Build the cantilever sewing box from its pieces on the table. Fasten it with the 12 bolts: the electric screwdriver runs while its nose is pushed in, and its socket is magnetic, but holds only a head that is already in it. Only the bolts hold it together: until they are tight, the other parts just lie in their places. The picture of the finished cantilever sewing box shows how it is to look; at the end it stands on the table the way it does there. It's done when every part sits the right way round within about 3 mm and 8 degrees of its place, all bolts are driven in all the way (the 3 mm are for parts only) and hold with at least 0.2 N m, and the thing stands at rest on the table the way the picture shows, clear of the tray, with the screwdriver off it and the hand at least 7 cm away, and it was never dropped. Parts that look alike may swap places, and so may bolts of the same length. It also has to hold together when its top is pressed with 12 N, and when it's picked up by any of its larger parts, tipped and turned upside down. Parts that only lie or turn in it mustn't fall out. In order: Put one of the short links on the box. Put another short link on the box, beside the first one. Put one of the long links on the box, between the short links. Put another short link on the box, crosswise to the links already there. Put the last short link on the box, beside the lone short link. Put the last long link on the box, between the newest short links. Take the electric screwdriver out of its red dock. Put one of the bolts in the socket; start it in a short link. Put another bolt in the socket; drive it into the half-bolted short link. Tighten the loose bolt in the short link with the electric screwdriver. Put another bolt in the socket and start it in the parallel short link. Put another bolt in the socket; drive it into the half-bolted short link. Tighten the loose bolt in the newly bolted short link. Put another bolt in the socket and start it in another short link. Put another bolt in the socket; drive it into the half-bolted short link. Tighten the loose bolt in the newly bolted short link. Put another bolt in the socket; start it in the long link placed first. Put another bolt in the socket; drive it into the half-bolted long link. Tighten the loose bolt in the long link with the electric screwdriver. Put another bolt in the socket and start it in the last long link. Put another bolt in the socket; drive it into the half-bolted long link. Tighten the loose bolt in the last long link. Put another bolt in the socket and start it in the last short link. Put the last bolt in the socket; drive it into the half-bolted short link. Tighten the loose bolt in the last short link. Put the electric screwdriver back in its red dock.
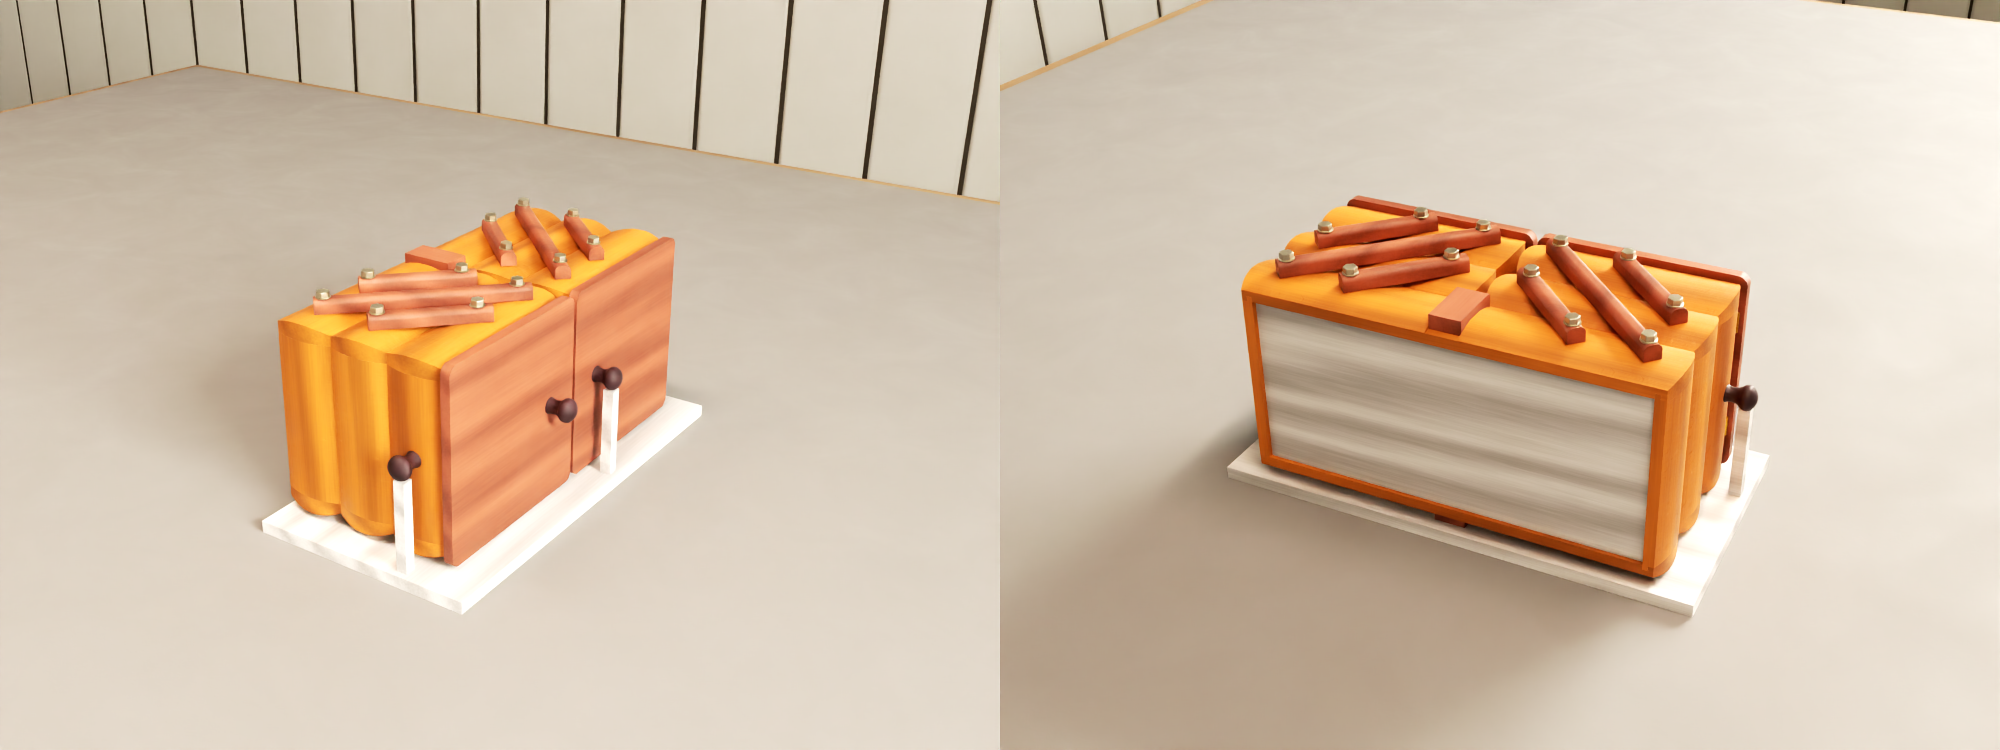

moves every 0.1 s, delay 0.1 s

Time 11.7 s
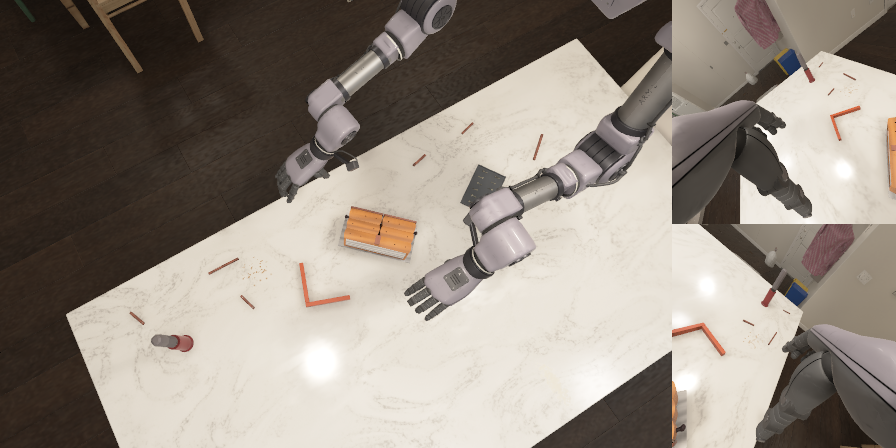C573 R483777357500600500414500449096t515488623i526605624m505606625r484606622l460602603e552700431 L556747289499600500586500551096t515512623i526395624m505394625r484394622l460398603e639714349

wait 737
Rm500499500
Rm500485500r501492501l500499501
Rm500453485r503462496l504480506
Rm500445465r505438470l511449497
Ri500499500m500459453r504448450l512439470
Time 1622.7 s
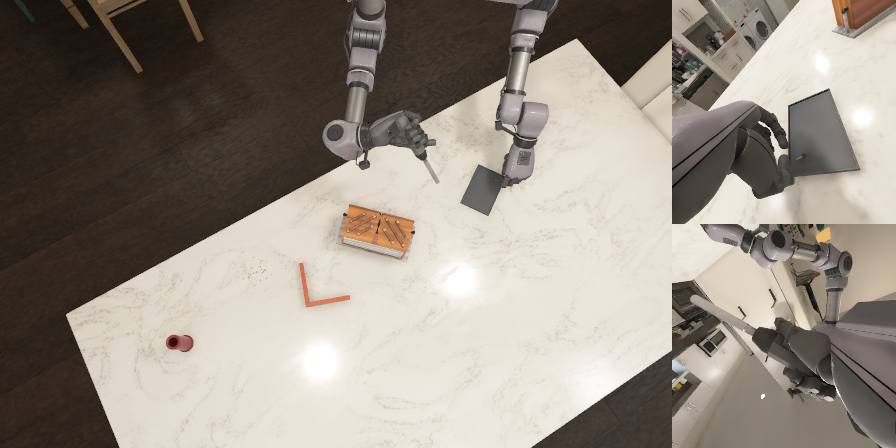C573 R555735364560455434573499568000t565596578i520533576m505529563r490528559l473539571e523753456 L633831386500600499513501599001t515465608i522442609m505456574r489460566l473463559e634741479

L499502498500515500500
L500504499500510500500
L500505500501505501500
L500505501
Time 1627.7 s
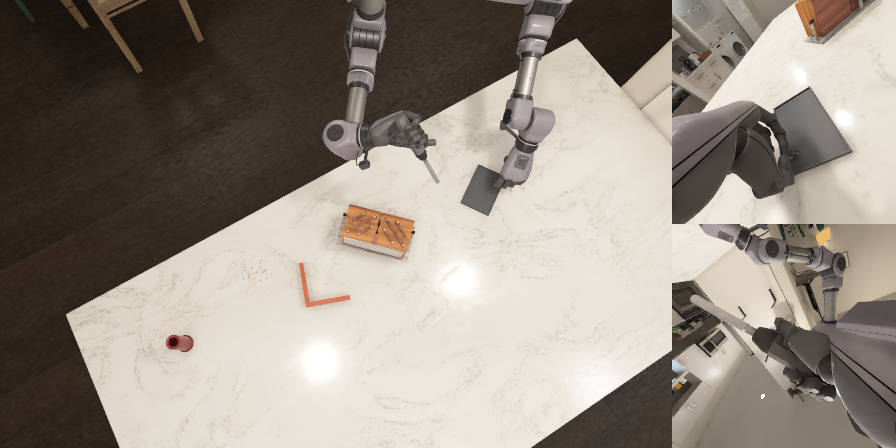C573 R555735364560455434573499568000t565596578i520533576m505529563r490528559l473539571e523753456 L631836387499600500531500595001t515465608i522442609m505456574r489460566l473463559e638743476

L500508500
L501505499
L500503499
L499502498
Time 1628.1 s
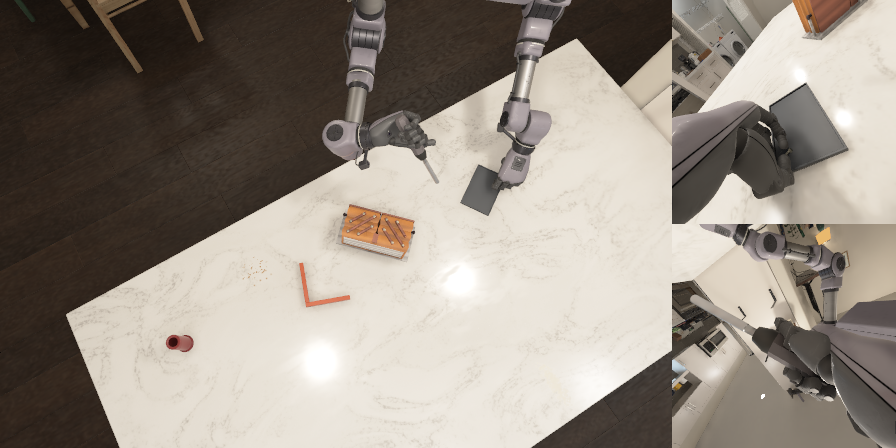C573 R555735364560455434573499568000t565596578i520533576m505529563r490528559l473539571e523753456 L631839387499600500531500595001t515465608i522442609m505456574r489460566l473463559e638744474

L499501498
L499501497
L499501497
L499501497
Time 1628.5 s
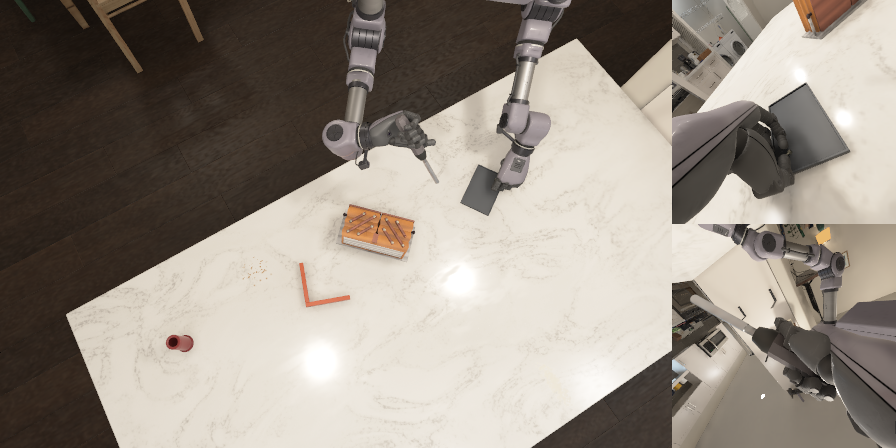C573 R555735365560455434573499568000t565596578i520533576m505529563r490528559l473539571e523753456 L631840386499600500531500595001t515465608i522442609m505456574r489460566l473463559e638744474

L499500498
hold
hold
hold
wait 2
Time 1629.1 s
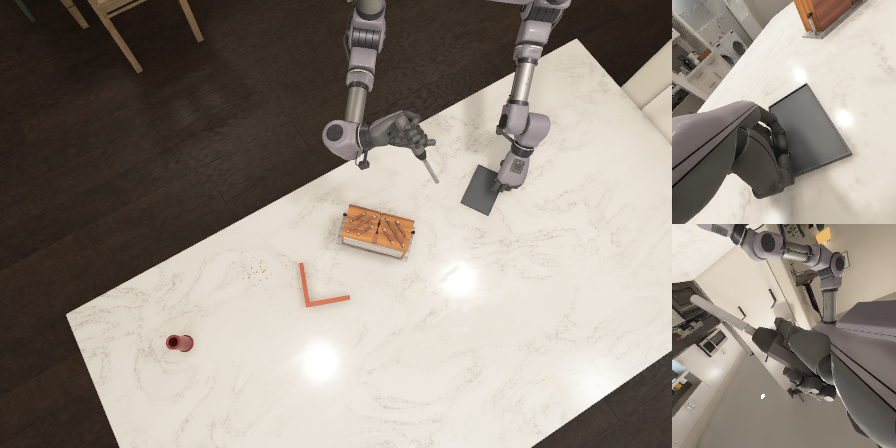C573 R555735364560455434573499568000t565596578i520533576m505529563r490528559l473539571e523753456 L630840385499600500531500595001t515465608i522442609m505456574r489460566l473463559e638744473

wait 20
L500500500500499500500
L500500500500495500500
L500500501500491500500
R500499500 L500500501500490500500
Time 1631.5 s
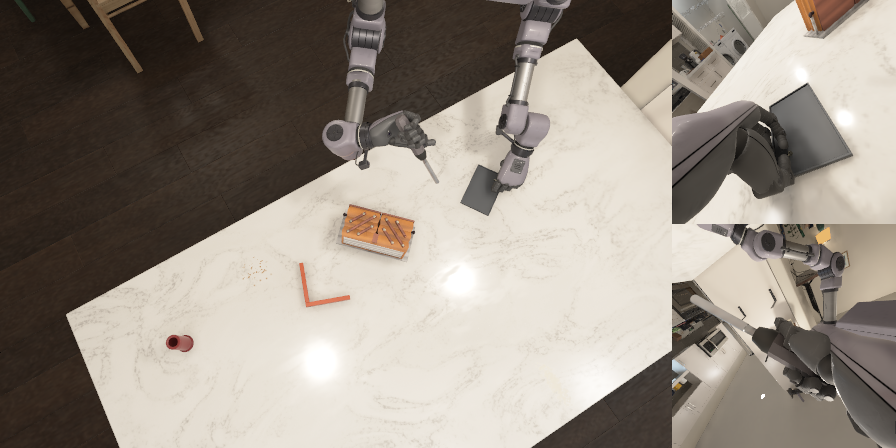C573 R555735364560455434573499568000t565596578i520533576m505529563r490528559l473539571e523753456 L631840385499600500529500596001t515465608i522442609m505456574r489460566l473463559e637744473

L501500501500491499500
L501502500500494499500
L500504500
hold
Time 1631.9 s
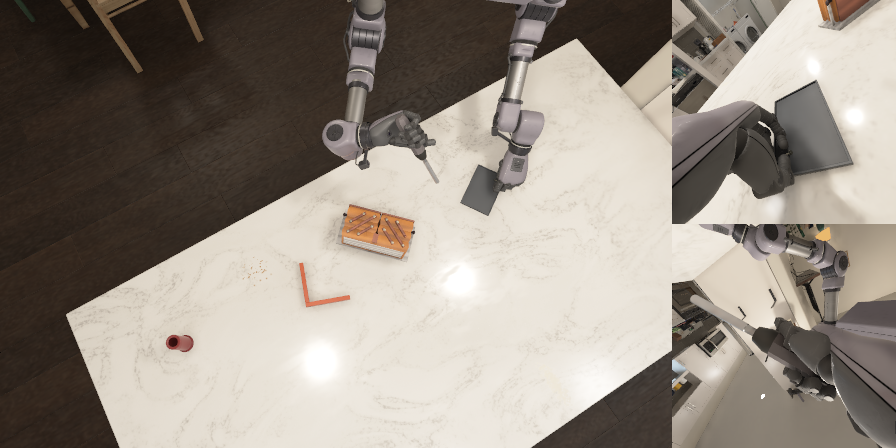C573 R555735365560455434573499568000t565596578i520533576m505529563r490528559l473539571e523753456 L631840385500600500516500599000t516465608i522442609m505456574r489460566l473463559e634744474

Lt500501501i500499501
Lt500500501
hold
Lt500496499i500502499m500500499r500500499l500500499
Lt501493498i500505498m500500497r500500497l500500498
Lt501492497i500507497l500500497
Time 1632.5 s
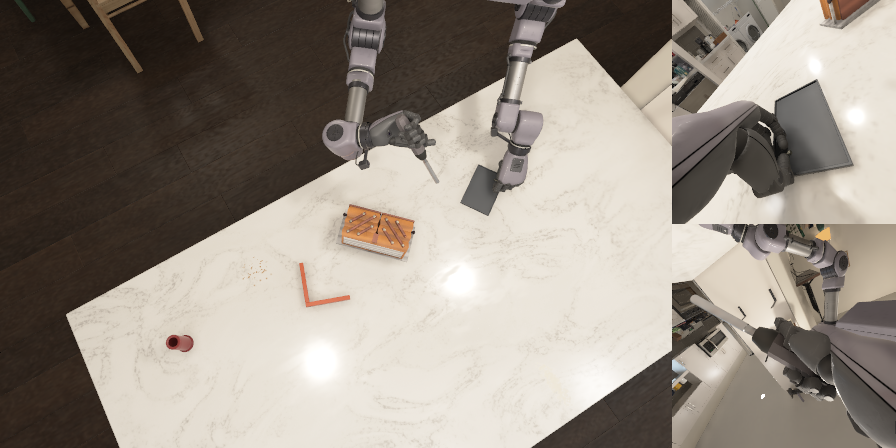C573 R555735364560455434573499568000t565596578i520533576m505529563r490528559l473539571e523753456 L631840385500600500516500599000t516461607i522445608m505456573r489460565l473463558e634744474

L501501501m500500497r500500497
Lt501495498i500504498m500500497r500500497l500500498
L500501500t500498500i500503499m500500497r500500497l500500498
Lt500500501i500501500m500500497r500500497l500500498
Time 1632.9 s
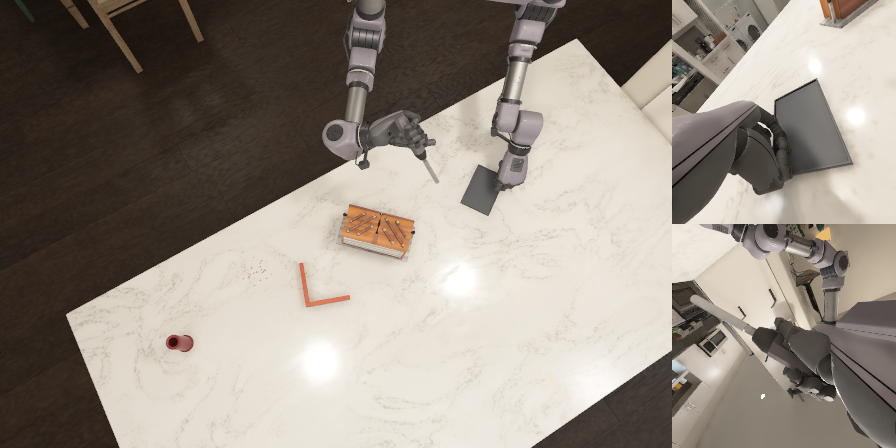C573 R555735365560455434573499568000t565596578i520533576m505529563r490528559l473539571e523753456 L631840386500600500516500599000t516458606i521447607m505456569r489460562l473463556e634744474

Lm500500497r500499498l500499499
Lm500500499
Li500502500r500499500
Lm500500501
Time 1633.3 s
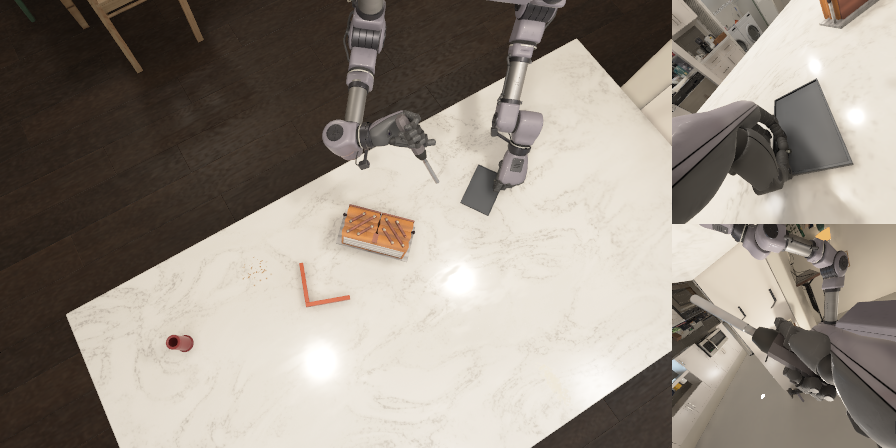C573 R555735365560455434573499568000t565596578i520533576m505529563r490528559l473539571e523753456 L631840386500600500516500599000t516459606i521447608m505456567r488459559l473462554e634744474

Lt501499500r500500501
Lt501498500
hold
hold
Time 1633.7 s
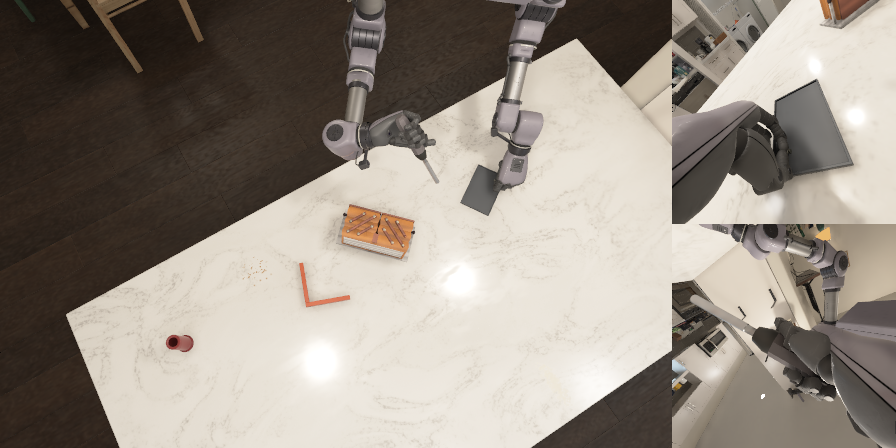C573 R555735365560455434573499568000t565596578i520533576m505529563r490528559l473539571e523753456 L631840385500600500516500599000t516459607i521447608m505456568r488459560l473462554e634744474

hold
Li500502499
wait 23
L500501501
L500498501
L500494500
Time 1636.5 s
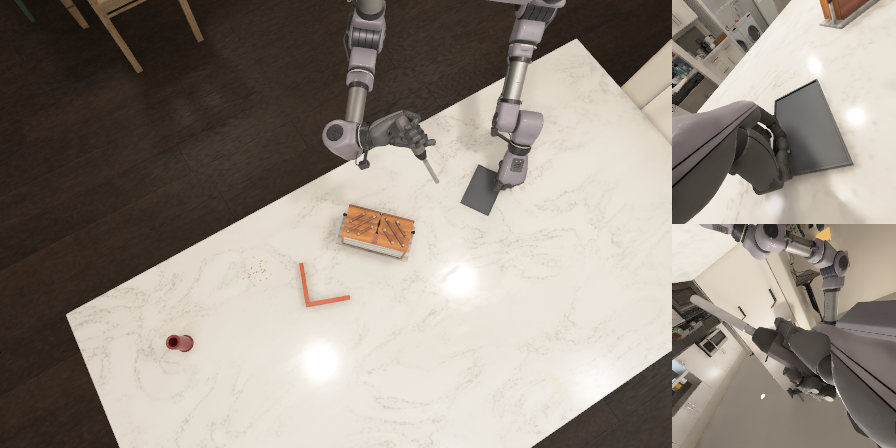C573 R555735364560455434573499568000t565596578i520533576m505529563r490528559l473539571e523753456 L631840386500600500516500599000t516459607i521447608m505456568r488459560l473462554e634744474

L499489498500500501500i500503498
L497484495500500502500
L493480492501500505500
L486476488502501510500
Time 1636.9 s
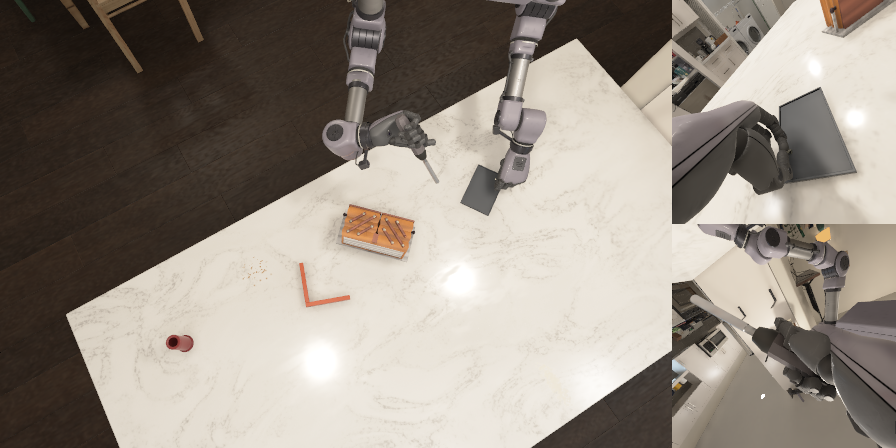C573 R555735365560455434573499568000t565596578i520533576m505529563r490528559l473539571e523753456 L629834384496600501516500599000t516459607i521447608m505456568r488459560l473462554e634743476

L480476483503501514500
L474476478504501518500
L471478476504501520500
L470476474504501521500
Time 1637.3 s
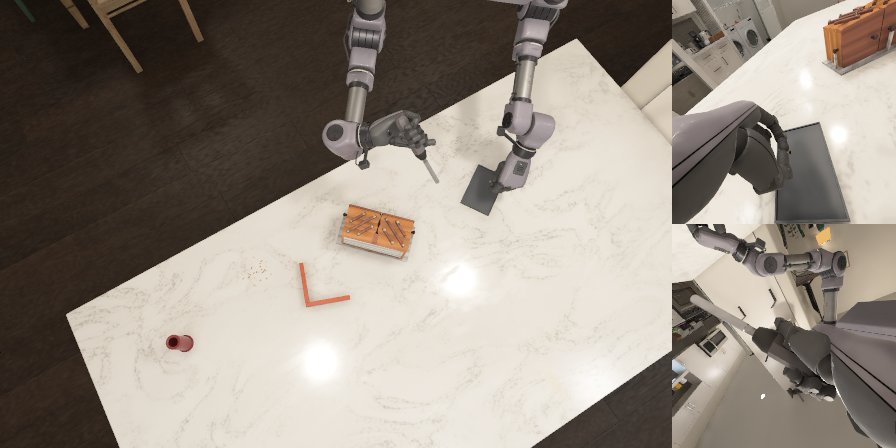C573 R555735365560455434573499568000t565596578i520533576m505529563r490528559l473539571e523753456 L620825377477597505517499598000t516459607i521447608m505456568r488459560l473462554e635744473

L470477475504501521500
L467478474504501521500
L467478474504500521500
L469476474505500521500
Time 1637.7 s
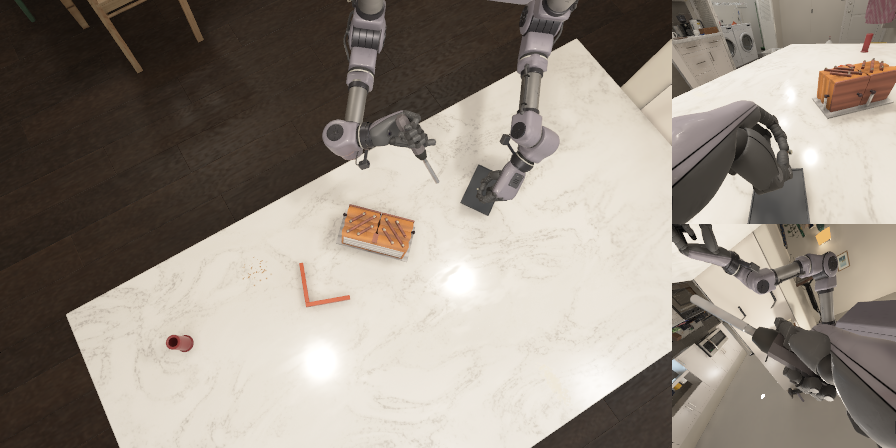C573 R555735365560455434573499568000t565596578i520533576m505529563r490528559l473539571e523753456 L604814366448584511519499598000t516459607i521448608m505456568r488459560l473462554e637749462

L471476474505501521500
L471477474504501521500
L469478473504501522500t500498500
L469478474504501521500
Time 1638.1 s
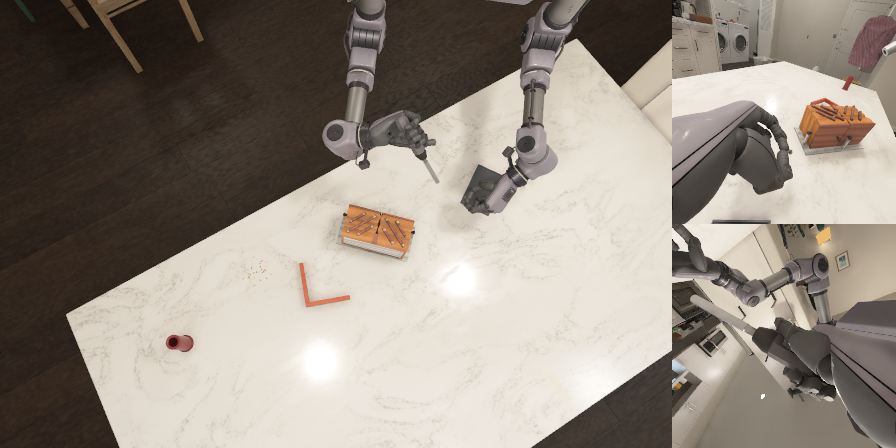C573 R555735365560455434573499568000t565596578i520533576m505529563r490528559l473539571e523753456 L590803356425564517521499598000t516459607i521448608m505456568r488459560l473462554e638752450

L470478474504500520500i500503498
L470479476504500519500
L475483481503500516500
L483488486502500511500
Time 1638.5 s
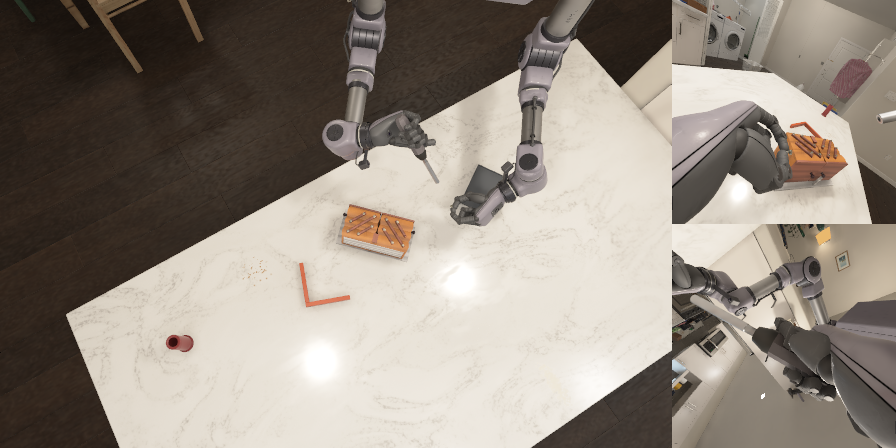C573 R555735364560455434573499568000t565596578i520533576m505529563r490528559l473539571e523753456 L579795347412544520522499598000t516458607i521447608m505456568r488459560l473462554e635753441

L490493492501500507500
Li500504498
hold
L500500500
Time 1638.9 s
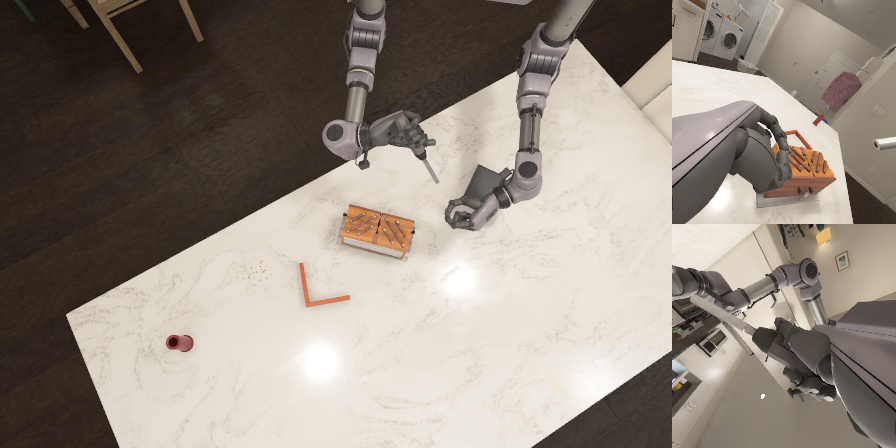C573 R555735365560455434573499568000t565596578i520533576m505529563r490528559l473539571e523753456 L575792345409536521522500598000t516458607i521448609m505456568r488459560l473462554e634753436

hold
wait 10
Lt501498500
hold
hold
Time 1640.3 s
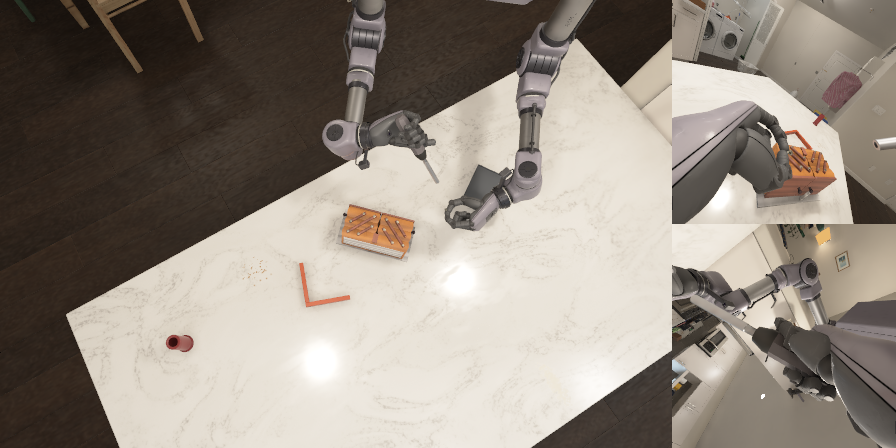C573 R555735365560455434573499568000t565596578i520533576m505529563r490528559l473539571e523753456 L575792345409536521522499598000t516458608i521448609m505456568r488459560l473462554e634753436

Li500504497
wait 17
R501500499 L499500500501501499500
R503502498500501501500 L499500500501501498500
R506505496500501502500 L499499500502502497500
R509508495501502504500 L499499501503504496500
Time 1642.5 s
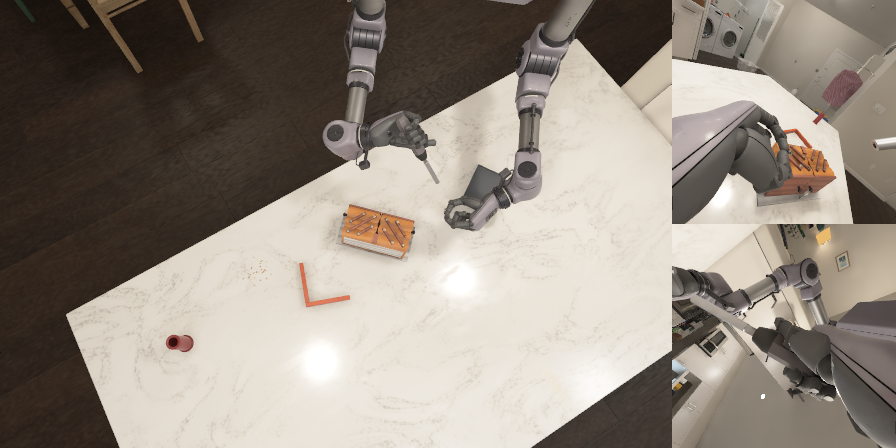C573 R555735364560455434574499568000t565596578i520533576m505529563r490528559l473539571e523753455 L575792345410537522523498597000t516458608i521448609m505456568r488459560l473462554e633753436

R511510493501502505500 L499497501503505495500
R512511491500503505500 L498496500504505493500
R513512491500503506500 L498497501505506493500
R514512491501503506500 L498497501505506493500
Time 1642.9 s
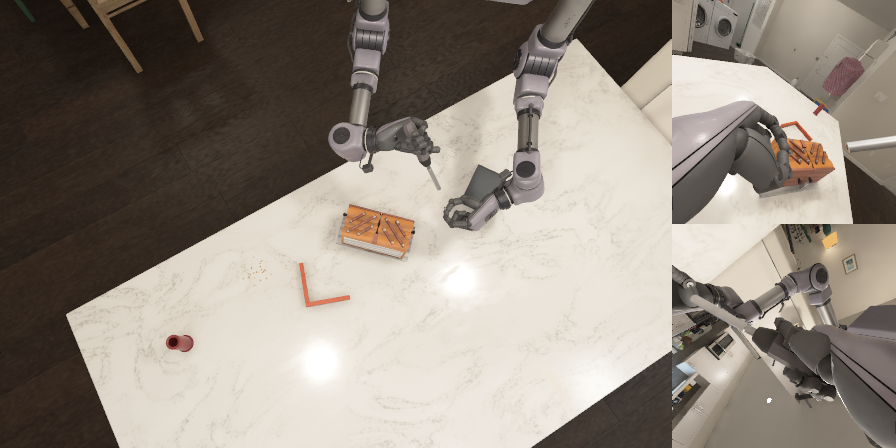C573 R560740361561459432576504565000t565596578i520533576m505529563r490528559l473539571e527753454 L574791346415543530529491595000t516458608i521448609m505456568r488459560l473462554e630753433

R515512492501503506500 L499497501504505493500
R515513493501503506500 L499498501503505494500
R514512494501503506500 L499499501502504495500
R512510495500502505500 L500499501502503497500
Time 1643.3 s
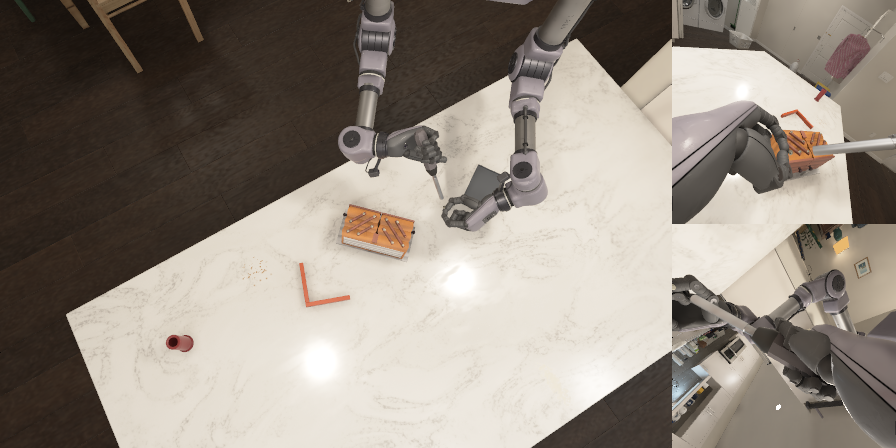C573 R566746357561464429578510561000t565596578i520533576m505529563r490528559l473539571e531753454 L574790347422549539535483592000t516458608i521448609m505456568r488459560l473462554e627753430

R508507496500501504500
R506504496501501502500
R504502497501501501500
hold
